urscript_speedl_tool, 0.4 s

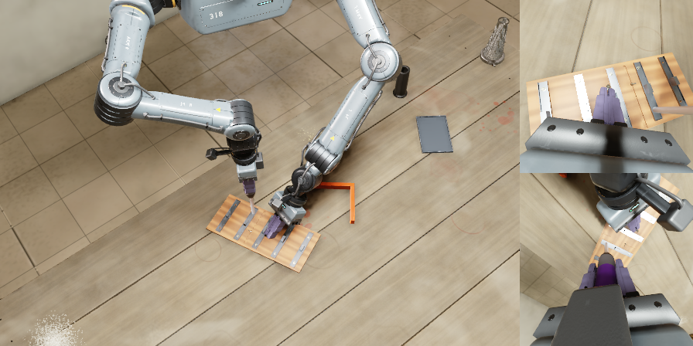R -127 1395 959, 1 100 0, 11 0 -99, 34. L -74 1537 878, -52 77 -38, -59 0 81, 2. Base. Camera 1563, -6 81 58, 100 7 0

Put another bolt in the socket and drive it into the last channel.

speedl(in_tool([0.000, 0.001, -0.009, 0.01, 0.00, -0.09]), a=5) # right
rq_move(255) # right
speedl(in_tool([0.000, 0.000, 0.000, 0.00, 0.00, 0.00]), a=5) # left
rq_move(255) # left
set_base([0.000, 0.000, 0.000])
